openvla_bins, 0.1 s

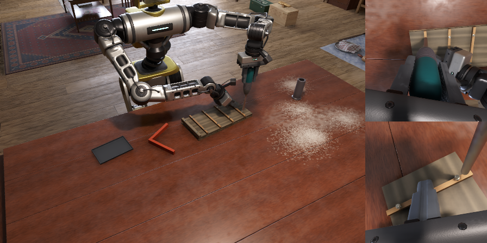R 252 -79 1381, 69 38 62, 30 62 -72, 0. L 281 -179 1228, 1 76 65, -97 17 -19, 34. Base. Camera 880, -1 -76 -65

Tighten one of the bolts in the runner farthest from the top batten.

128 128 128 128 128 128 0 127 129 131 128 128 128 1 128 128 128
